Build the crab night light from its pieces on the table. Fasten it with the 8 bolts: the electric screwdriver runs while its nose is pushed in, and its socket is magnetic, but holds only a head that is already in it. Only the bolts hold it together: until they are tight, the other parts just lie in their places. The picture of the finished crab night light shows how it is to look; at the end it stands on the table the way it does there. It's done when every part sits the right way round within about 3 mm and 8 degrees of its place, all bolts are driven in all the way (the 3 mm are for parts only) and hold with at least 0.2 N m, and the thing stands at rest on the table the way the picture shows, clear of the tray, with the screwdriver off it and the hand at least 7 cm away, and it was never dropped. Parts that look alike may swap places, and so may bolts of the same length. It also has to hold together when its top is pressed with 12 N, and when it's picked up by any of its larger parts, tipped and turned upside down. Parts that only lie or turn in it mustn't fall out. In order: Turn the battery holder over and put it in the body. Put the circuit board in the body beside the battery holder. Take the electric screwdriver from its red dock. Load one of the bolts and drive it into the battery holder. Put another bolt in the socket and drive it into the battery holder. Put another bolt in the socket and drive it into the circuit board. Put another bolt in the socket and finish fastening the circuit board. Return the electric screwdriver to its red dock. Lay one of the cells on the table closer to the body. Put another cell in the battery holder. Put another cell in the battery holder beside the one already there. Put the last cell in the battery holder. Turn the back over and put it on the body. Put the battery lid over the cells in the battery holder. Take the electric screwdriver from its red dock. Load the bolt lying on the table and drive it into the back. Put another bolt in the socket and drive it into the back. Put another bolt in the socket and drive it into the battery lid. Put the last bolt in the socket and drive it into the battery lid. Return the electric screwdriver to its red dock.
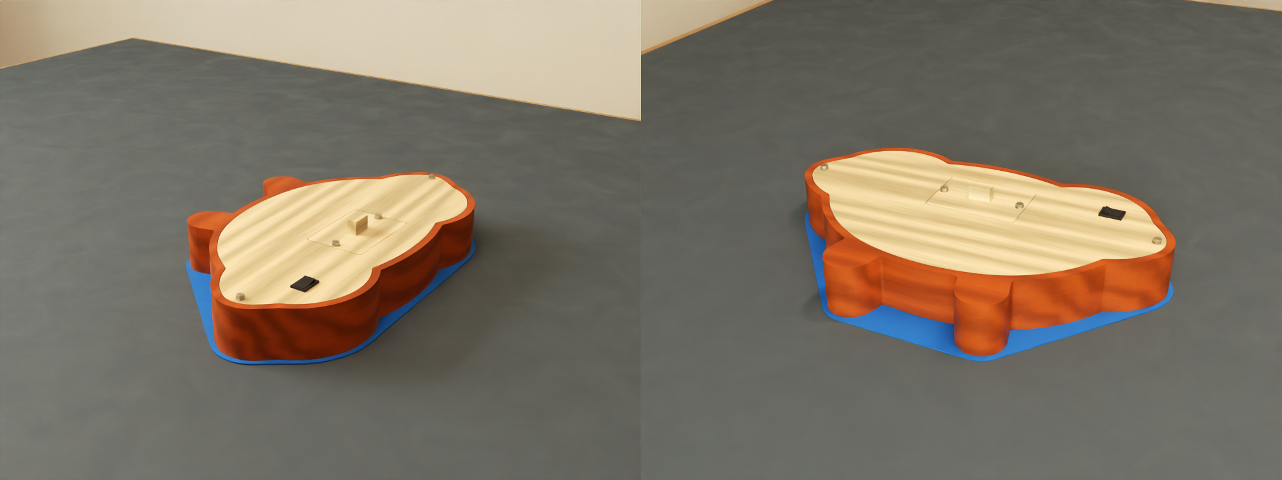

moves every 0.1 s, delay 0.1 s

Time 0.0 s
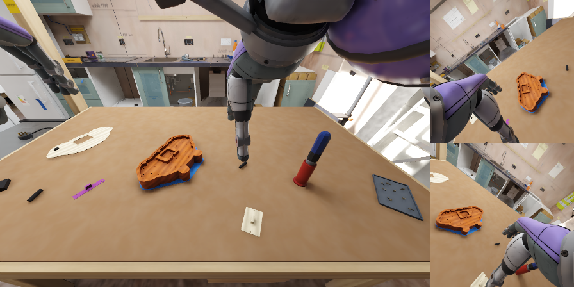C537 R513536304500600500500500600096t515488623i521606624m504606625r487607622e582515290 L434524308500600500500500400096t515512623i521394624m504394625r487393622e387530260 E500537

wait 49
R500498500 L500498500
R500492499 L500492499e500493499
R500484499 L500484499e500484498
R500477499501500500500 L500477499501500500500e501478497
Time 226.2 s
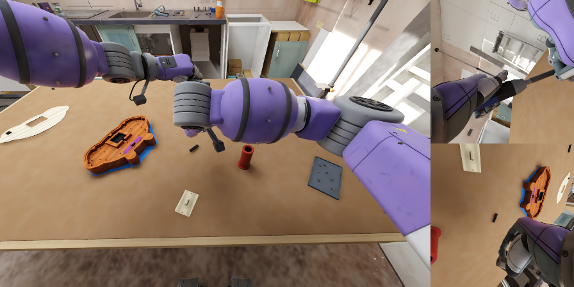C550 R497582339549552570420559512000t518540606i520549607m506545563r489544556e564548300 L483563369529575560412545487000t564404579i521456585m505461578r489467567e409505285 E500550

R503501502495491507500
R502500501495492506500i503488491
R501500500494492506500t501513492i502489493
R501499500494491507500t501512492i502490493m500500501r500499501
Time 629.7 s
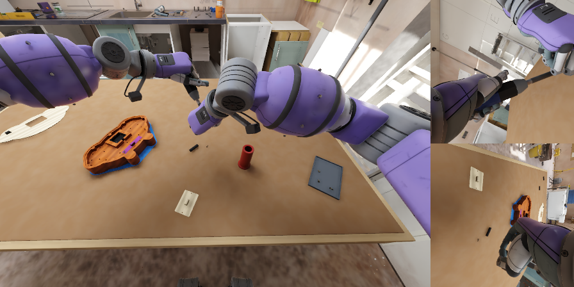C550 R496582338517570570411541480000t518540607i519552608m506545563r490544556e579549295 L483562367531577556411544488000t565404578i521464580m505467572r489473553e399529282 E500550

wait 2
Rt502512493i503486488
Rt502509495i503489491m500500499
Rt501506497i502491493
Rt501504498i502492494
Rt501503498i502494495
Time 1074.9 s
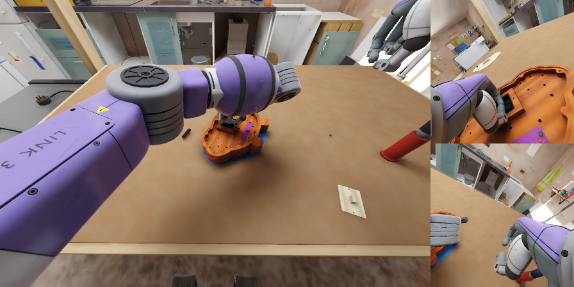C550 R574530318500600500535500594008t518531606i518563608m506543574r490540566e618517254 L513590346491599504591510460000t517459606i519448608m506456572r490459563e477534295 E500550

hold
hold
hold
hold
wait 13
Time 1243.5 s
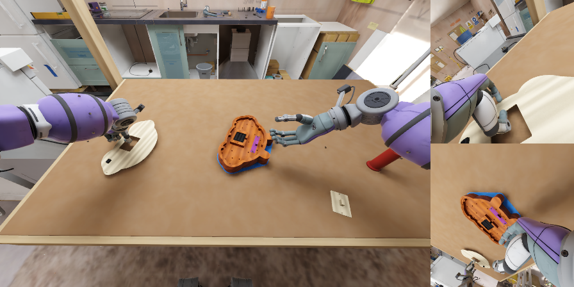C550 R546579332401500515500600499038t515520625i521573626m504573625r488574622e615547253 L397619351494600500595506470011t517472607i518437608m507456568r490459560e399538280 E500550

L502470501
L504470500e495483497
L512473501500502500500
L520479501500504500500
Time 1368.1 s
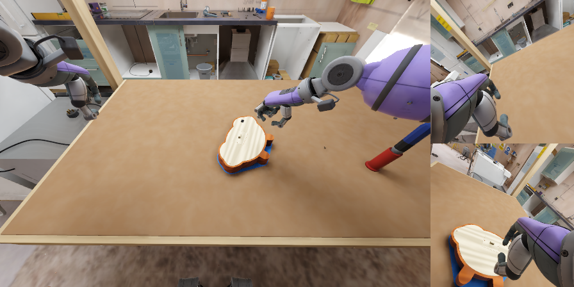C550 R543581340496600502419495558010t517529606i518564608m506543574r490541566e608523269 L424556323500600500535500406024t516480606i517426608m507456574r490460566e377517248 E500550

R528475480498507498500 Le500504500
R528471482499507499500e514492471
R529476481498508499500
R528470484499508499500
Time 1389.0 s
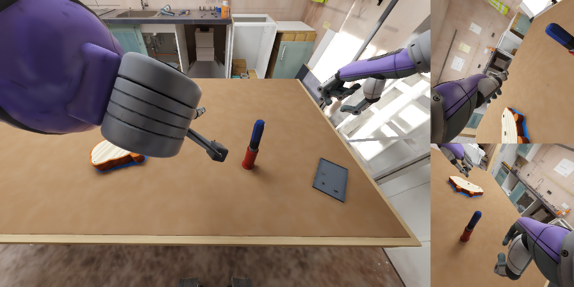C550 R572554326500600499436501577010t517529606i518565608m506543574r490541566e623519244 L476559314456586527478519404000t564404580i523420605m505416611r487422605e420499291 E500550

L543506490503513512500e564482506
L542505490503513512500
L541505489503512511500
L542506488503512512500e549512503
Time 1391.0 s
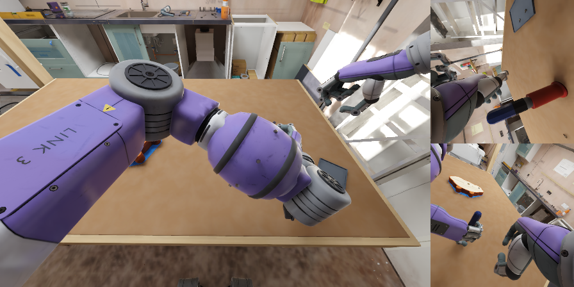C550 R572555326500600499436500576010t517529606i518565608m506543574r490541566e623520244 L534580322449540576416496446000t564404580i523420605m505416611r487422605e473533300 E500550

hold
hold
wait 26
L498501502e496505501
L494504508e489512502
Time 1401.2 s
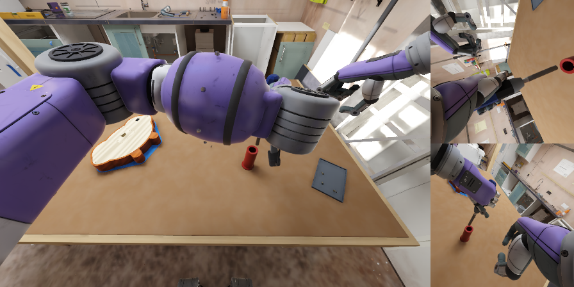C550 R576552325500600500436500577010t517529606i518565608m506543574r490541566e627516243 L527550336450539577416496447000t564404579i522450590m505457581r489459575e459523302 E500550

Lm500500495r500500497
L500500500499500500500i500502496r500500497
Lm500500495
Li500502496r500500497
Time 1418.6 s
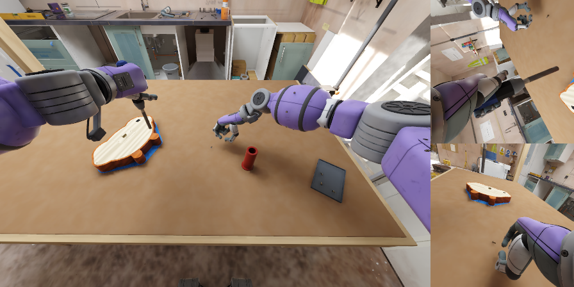C550 R510611351485596475415500553003t518534606i518560608m507543575r490541566e579542295 L440548351446533578417496444000t564403579i522459585m506465575r489467567e384525259 E500550

R482509507 L498497500
R485511505 Li500501494
R488509504
R494504502
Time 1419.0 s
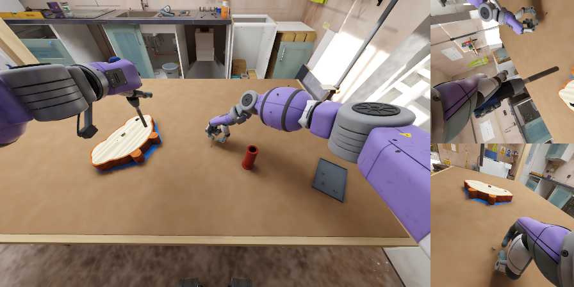C550 R499617354485595474414501552003t518534606i518560608m507543575r490541566e566548298 L434550351446533577417496444000t564403579i522459585m505465574r489467567e380526257 E500550

hold
hold
hold
hold
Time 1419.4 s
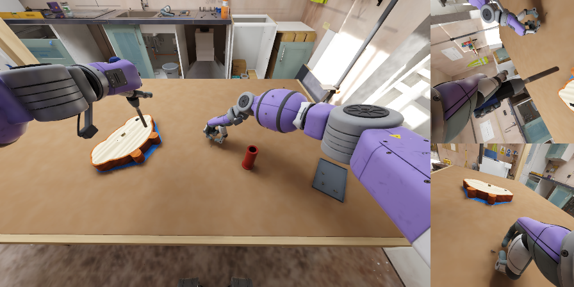C550 R497618355485596475415500552003t518534606i518560608m507543575r490541566e565549298 L434550351446533577417496444000t564403579i521460584m505465574r489467567e380526257 E500550

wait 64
R499502499500501500500
R497505495500503500500
R495508492500504500500
R496508494500503500500
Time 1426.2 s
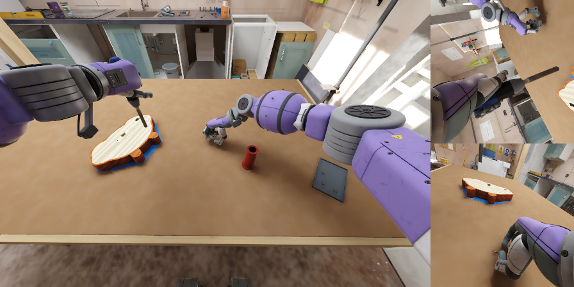C550 R496620353484596475416500554003t518534606i518560608m507543575r490541566e565549298 L434550351446533577417496444000t564403579i521460584m505465574r489467567e380526257 E500550

R498508496500502500500
R499509498
R500507499
hold
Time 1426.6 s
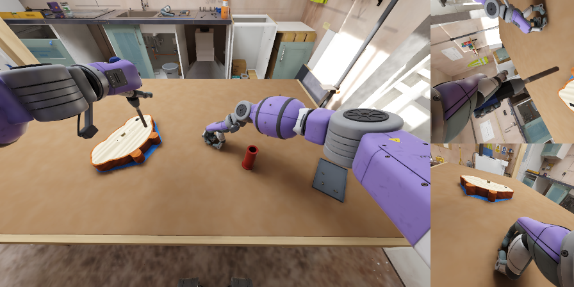C550 R495624352484596475417501556003t518534606i518560608m507543575r490541566e566550297 L434550351446533577417496444000t564403579i521460584m505465574r489467567e380526257 E500550

R500501500
hold
Rt500500501
hold
Ri499500501
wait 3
R500501500i500499500
Rt500504500i501495500
hold
Rt500504500i501495500
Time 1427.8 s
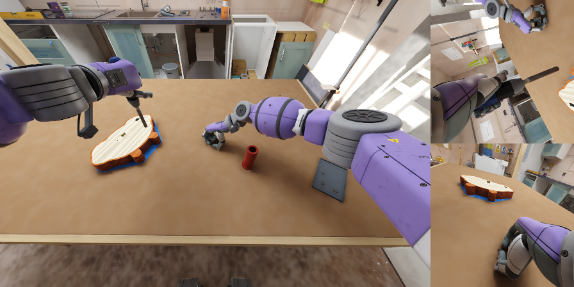C550 R495624352484596476417500556002t518534606i518559608m507543575r490541566e566551297 L434550351446533577417496444000t564403579i521460584m505465574r489467567e380526257 E500550

Ri500495500
hold
Rt499502500
Rt499503500
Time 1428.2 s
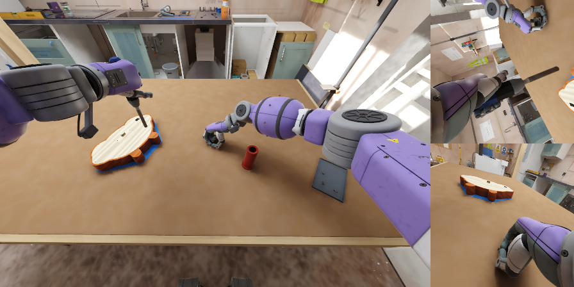C550 R495624352484596476417500556000t518538606i519552608m507543575r490541566e566551297 L434550351446533577417496444000t564403579i521460584m505465574r489467567e380526257 E500550

Rt499504500
Rt500500499i500498499
Rt500501499i501496498m500500497r500500497
R500501500t500501498
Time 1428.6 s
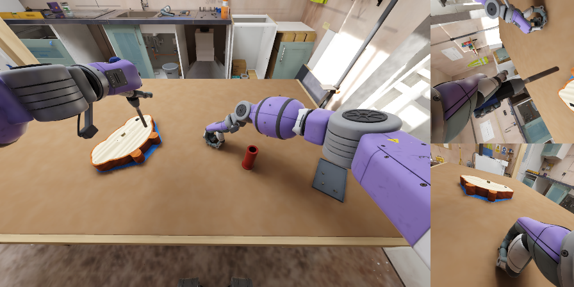C550 R495624352484596476417500556000t518540607i519552609m507543575r490541566e566551297 L434550351446533577417496444000t564403579i521460584m505465574r489467567e380526257 E500550

Rt500502499m500500497r500500497
Rt500503499m500500497r500500497
Rm500500497r500500497
Rm500500497
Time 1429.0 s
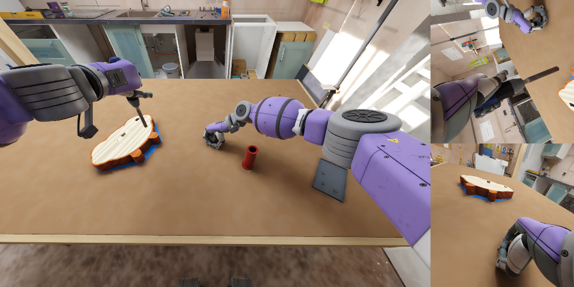C550 R495624352484596476417500556000t518539606i519551608m507543571r490541563e566551297 L434550351446533577417496444000t564403579i521460584m505465574r489467567e380526257 E500550

Rr500501498
Rm500501498
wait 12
Rt501503499
hold
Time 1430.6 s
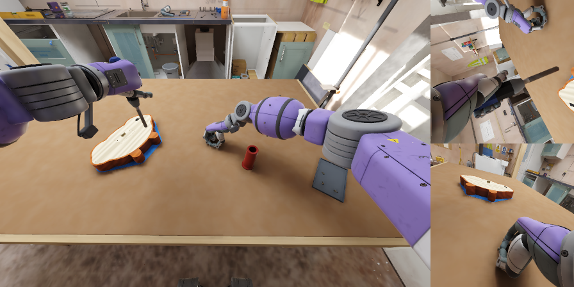C550 R495624352484596475417500556000t518539606i519551608m507544567r490542560e566551297 L434550351446533577417496444000t564403579i521460584m505465574r489467567e380526257 E500550

hold
hold
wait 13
R500499499
R500497499
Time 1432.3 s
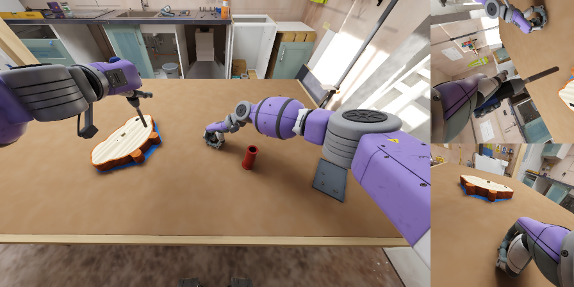C550 R495624352484596475417500556000t518539606i519551608m507544567r490542560e566551297 L434550351446533577417496444000t564403579i521460584m505465574r489467567e380526257 E500550

R500494500500501500500
R500492501500503500500
R500493500500507500500e506487502
R499497499500513500500
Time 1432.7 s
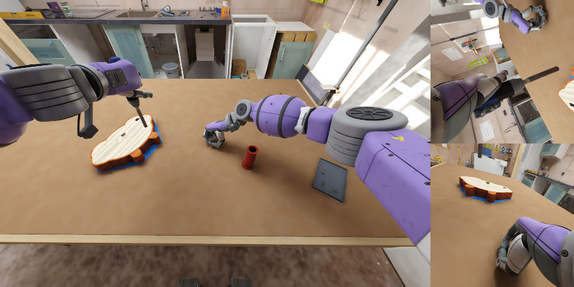C550 R495622352484596476418501557000t518539607i519551608m507544567r490542560e567549297 L434550351446533577417496444000t564403579i521460584m505465574r489467567e380526257 E500550

R499499498500517500500
R498501497500518500500
R498500497501516500500
R499499498500511500500e489470507
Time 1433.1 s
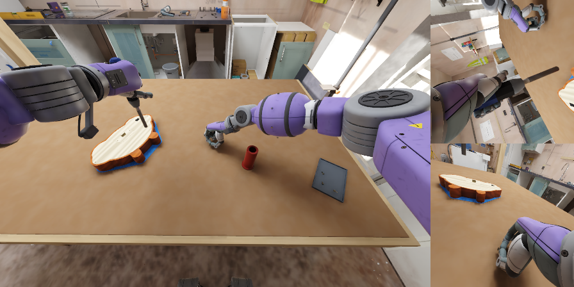C550 R499618351479596480434501575000t518539607i519551608m507544567r490542560e574537298 L438546351446533578417496444000t564403579i521460584m505465574r489467567e384522257 E500550

R499499499500508501500
R499500499500507500500
R500500497499506500500e484480504
R499501495498505500500e502499500
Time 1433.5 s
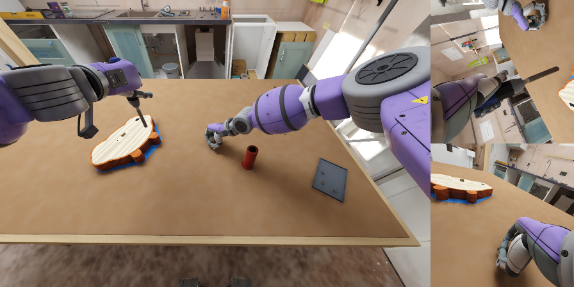C550 R494621351476596484445500583000t518539607i519551608m507544567r490542560e563528302 L434550351446533577417496444000t564403579i521460584m505465574r489467567e380526257 E500550

R500501497499507499500e518518496
R500500500501513499500 L501499500
R500499501501517500500
R500500499501519501500
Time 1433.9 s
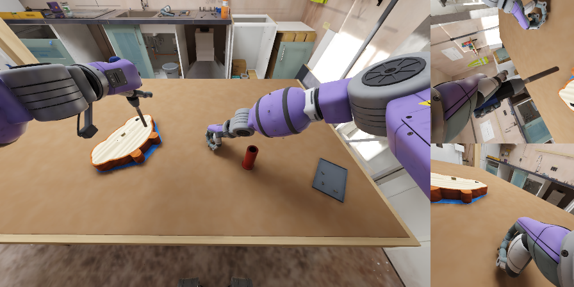C550 R494621350475596486455501590000t518539607i519551608m507544567r490542560e568533300 L434550351446533577417496444000t564403579i521460584m505465574r489467567e380526257 E500550

R499499499501519500500
R499499498501520500500
R498500497500520500500
R498500497500519500500
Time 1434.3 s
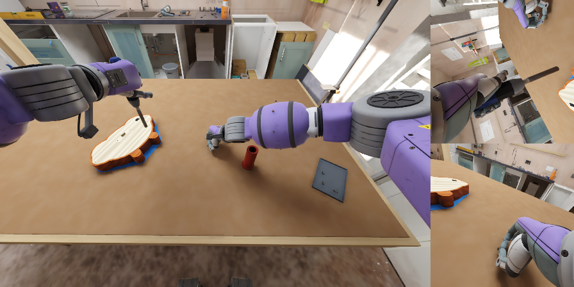C550 R493621349472596495483500599000t518539607i519551608m507544567r490542560e573543297 L434550351446533577417496444000t564403579i521460584m505465574r489467567e380526257 E500550

R497500497500518500500e491509500
R497501496500518500500
R497501496500519500500
R498501497500519500500e486507502
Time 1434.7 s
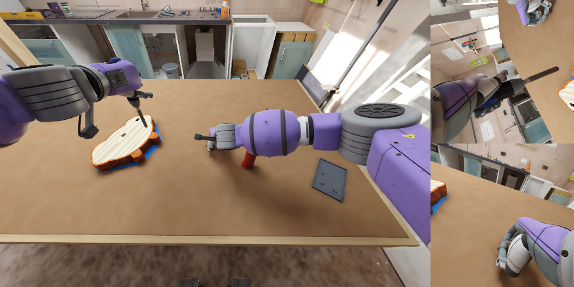C550 R497617348471596502508500600000t518539607i519551608m507544567r490542560e574544296 L438546351446533578417496444000t564403579i521460584m505465574r489467567e384522257 E500550

R498500497500519499500
R498500497500519499500
R498500497500519500500
R498500497500519500500
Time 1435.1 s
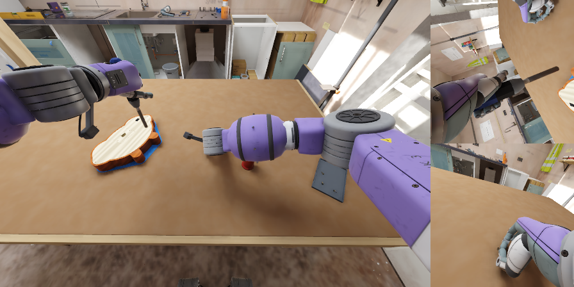C550 R496618347473596511540501592000t518539607i519551608m507544567r490542560e567548297 L438547351446533578417496444000t564403579i521460584m505465574r489467567e384522257 E500550

R498500497500519499500e480505502
R497500497500518499500
R497499497500518500500
R498500497500519500500
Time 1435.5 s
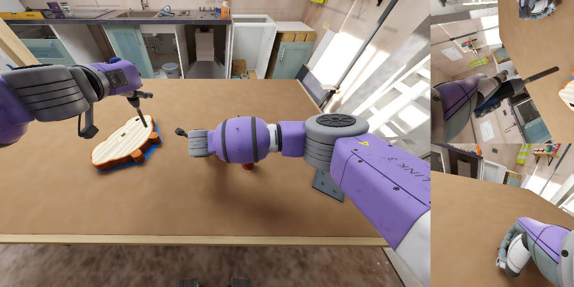C550 R491621346477596518564500577000t518539606i519551608m507544567r490542560e555554298 L434550351446533577417496444000t564403579i521460584m505465574r489467567e380526257 E500550

R498501497500519499500
R497500497500518499500e477504498
R497500497500518500500
R499503498501514500500
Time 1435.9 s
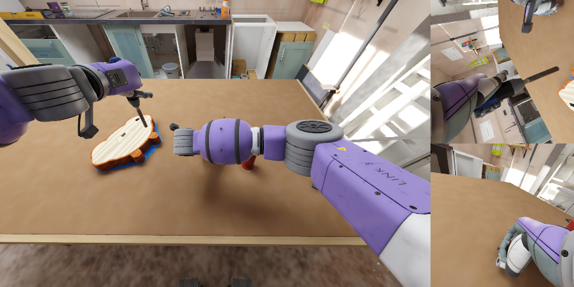C550 R490621345484596524583500556000t518539606i519551608m507544567r490542560e546557297 L434550351446533577417496444000t564403579i521460584m505465574r489467567e380526257 E500550

R499506498500509500500
R500506500
R500506501
hold
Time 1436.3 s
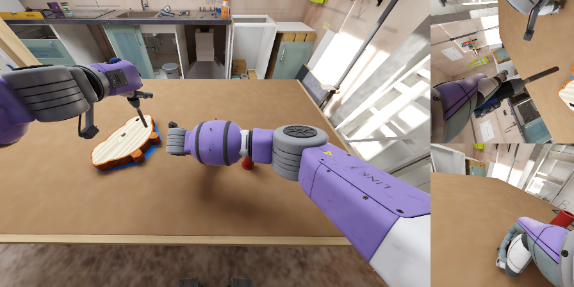C550 R494619344487596526590501543000t518539606i520551608m507544567r490542560e545556295 L438547351446533578417496444000t564403579i521460584m505465574r489467567e384522257 E500550

hold
hold
hold
R500501500
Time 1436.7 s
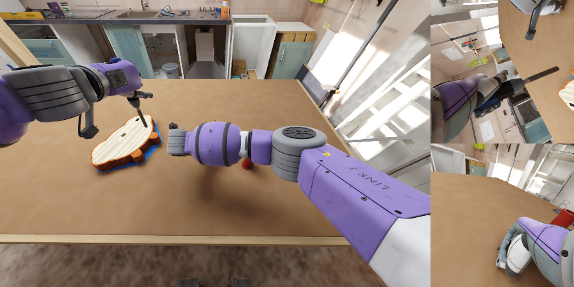C550 R494620344487596526590500543000t518539607i520551608m507544567r490542560e544556295 L438547351446533578417496444000t564403579i521460584m505465574r489467567e384522257 E500550

hold
hold
hold
Rt500501499i500499499
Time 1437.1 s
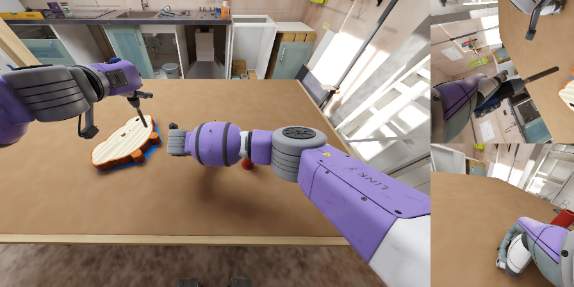C550 R494620344487596526590500543000t518539606i520551608m507544567r490542560e544556295 L438547351446533578417496444000t564403579i521460584m505465574r489467567e384522257 E500550

Rt499500500i500499500
Rt500499500i500501500
Rt500498500i500502500
Rt500497500i500503500
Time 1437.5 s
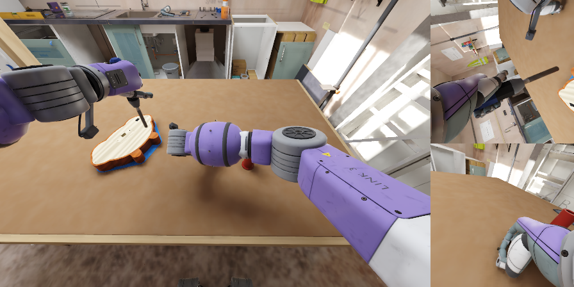C550 R494620344487596526590500543000t518539606i519551608m507544567r490542560e544556295 L438547351446533578417496444000t564403579i521460584m505465574r489467567e384522257 E500550

R500500500t500496500i500504500
Rt500492501i499509501m500500503r500499502
Rt499492501i498510500m500499505r500499504
Rt499495501m500499505r500499505
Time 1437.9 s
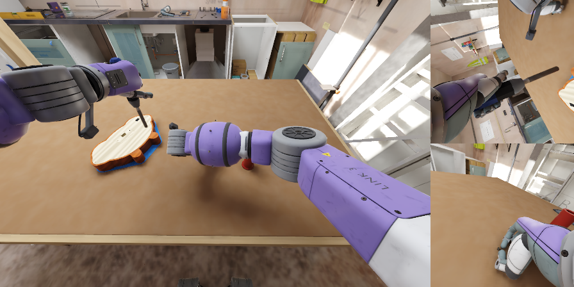C550 R494620344487596526590500543003t518533606i519558608m507544568r490541561e544556295 L438547351446533578417496444000t564403579i521460584m505465574r489467567e384522257 E500550

Rm500500504
Ri500500499m499500503r500500503
Rt500502499i501496499m499500500r499500500
Rm500500497r500500497
Rt500502499m500500497r500500497
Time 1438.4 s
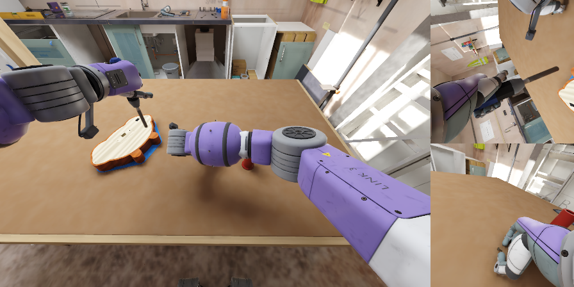C550 R494620344487596526590500543008t518531607i518563607m506543574r490540565e544556295 L438547351446533578417496444000t564403579i521460584m505465574r489467567e384522257 E500550

Rt500502500i500498500m500500497r500500497
Rt500502500m500500497r500501498
Ri500499500r500501498
Rt500502500i500499500r500501498
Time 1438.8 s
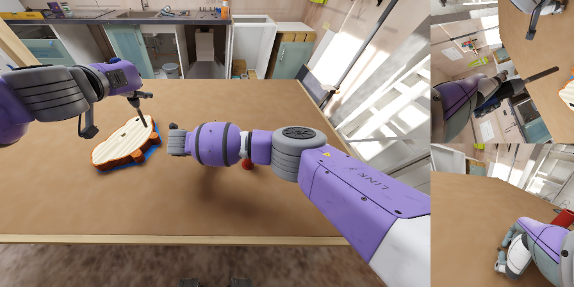C550 R494620344487596526590500543003t518533606i519559607m506543570r490541562e544556295 L438547351446533578417496444000t564403579i521460584m505465574r489467567e384522257 E500550

Rt500500501i500502501m500500503r500499505
hold
hold
Rm500500504
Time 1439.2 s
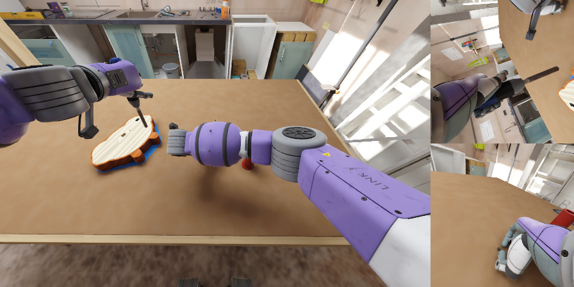C550 R494620344487596526590500543002t518534606i519560608m506543571r490540565e544556295 L438547351446533578417496444000t564403579i521460584m505465574r489467567e384522257 E500550

hold
Rt500499500
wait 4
Ri499499500
hold
hold
hold
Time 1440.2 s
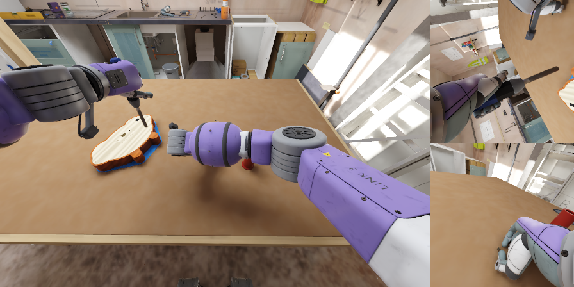C550 R494620344487596526590500543003t518534606i518560608m506543574r490540566e544556295 L438547351446533578417496444000t564403579i521460584m505465574r489467567e384522257 E500550

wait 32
Ri499500500
hold
hold
hold
R500498500
R500494500500499500500
R500493500500496499500i499500500
R500495500500491498500i500499500
R500497501500487498500i500499500e510492504
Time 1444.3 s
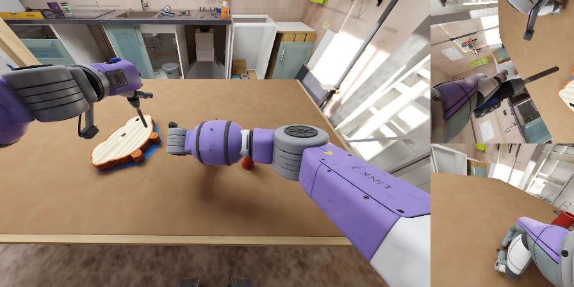C550 R494618344487596526589500545003t518534606i518560608m506543574r490540566e545556295 L438547351446533578417496444000t564403579i521460584m505465574r489467567e384522257 E500550

R500498501500484497500i500500499
R500498501500483497500i500500499
R500497501499483497500i500501500
R500497501499482497500
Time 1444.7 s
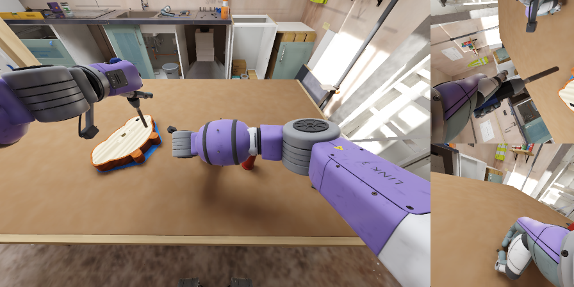C550 R494618344486596523577496564003t518534606i518560607m506543574r490540566e550553297 L438547351446533578417496444000t564403579i521460584m505465574r489467567e384522257 E500550

R500497501500482497500e514490504
R501496502500483497500
R500497501499483497500i500499500
R500497501499482497500
